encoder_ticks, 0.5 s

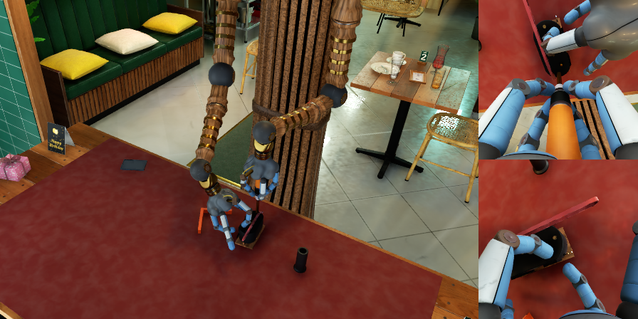R joints -26 20 7 44 39 -60 63, 564 130 64, -6 59 -80, 44 -71 -55, 30, tips 0 -25 163, 146 0 157, 0 25 163, -145 0 158. L joints -20 -8 6 103 2 -96 141, 456 150 182, -3 -1 -100, 60 -80 -1, 24, tips 0 25 178, 20 -1 176, -3 -19 177, -23 -3 177. Torso joints 703. Base. Camera 1623 720 1267, -70 -40 -58, -52 85 4
1754,2274,2124,2543,2490,1364,2763,30,0,-25,163,146,0,157,0,25,163,-145,0,158,1824,1956,2114,3218,2067,952,3653,24,0,25,178,20,-1,176,-3,-19,177,-23,-3,177,703,0,0,2048

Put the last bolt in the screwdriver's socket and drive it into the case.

1753,2274,2123,2541,2487,1367,2764,28,0,-23,164,146,0,157,0,25,162,-145,0,158,1824,1954,2114,3206,2067,967,3653,10,0,-1,163,-12,0,155,0,15,153,12,0,154,701,0,0,2048
